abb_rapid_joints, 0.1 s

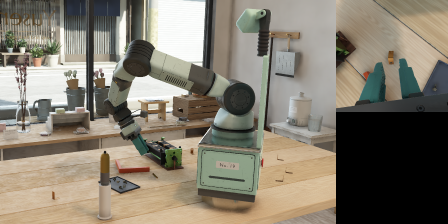R joints -25 66 -49 101 -145 -68 133, 366 -118 117, -54 -6 -84, -11 99 0, 26. Camera -153 1513 623, 25 -95 -20, -97 -26 3
MoveAbsJ [-25.2,65.6,-49.2,101.0,-144.6,-67.6,133.1], vmax, fine, tool0;
g_MoveTo 26.0;

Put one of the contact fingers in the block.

MoveAbsJ [-21.9,74.2,-48.4,93.5,-145.9,-78.0,137.7], vmax, fine, tool0;
